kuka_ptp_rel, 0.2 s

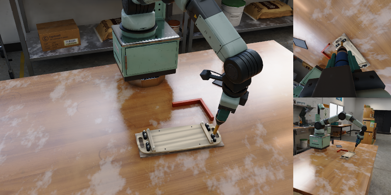R joints -1 60 16 64 -5 75 -39, 546 95 942, -32 10 -94, 74 -59 -31, 36. Camera 1178 -361 1541, -77 24 -59, 30 95 0

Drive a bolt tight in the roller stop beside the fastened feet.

PTP_REL {A1 -0.36, A2 -3.65, A3 -0.51, A4 6.06, A5 -0.93, A6 -5.92, A7 1.15}
GRIP(26.8)
